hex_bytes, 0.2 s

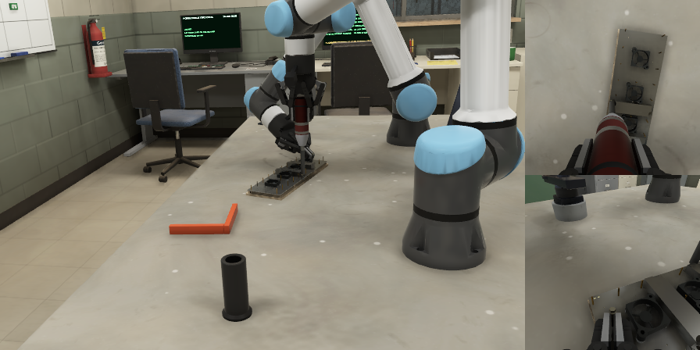R 113 427 1516, 55 50 -67, -77 0 -63, 2. L 89 270 1355, 0 100 0, -93 0 35, 36. Camera 463, -2 31 95, 100 5 0

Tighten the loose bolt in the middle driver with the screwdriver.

800800800800800800FE0800800800800800800B00
